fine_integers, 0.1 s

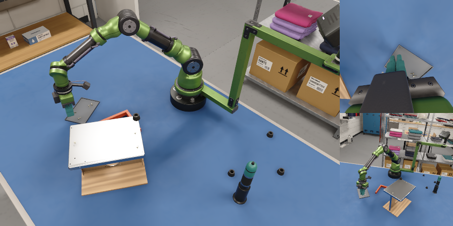R 460 -257 49, 6 -2 -100, -29 -96 0, 6. Camera 737 624 913, -49 -49 -72, -72 70 1
46023,-25694,4904,30996,-4642,994,613

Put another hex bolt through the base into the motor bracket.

50383,-23454,7268,30929,-3314,2943,11
